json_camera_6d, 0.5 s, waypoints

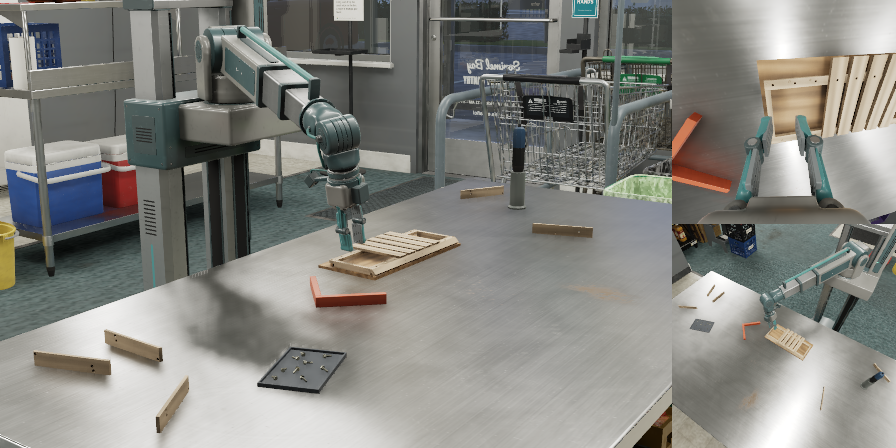R 34 33 1928, 13 91 39, 62 -38 68, 29. Base. Camera 578, -1 -97 -25
{"arm": {"position": [0.034, 0.033, 1.928], "rotation": [-0.770, -0.152, 0.619, 0.624, -0.379, 0.683], "gripper": 0.029}, "base": [0.000, 0.000, 0.000]}

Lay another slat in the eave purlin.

{"arm": {"position": [0.034, 0.033, 1.928], "rotation": [-0.770, -0.153, 0.619, 0.624, -0.380, 0.683], "gripper": 0.029}, "base": [-0.001, -0.142, 0.002]}
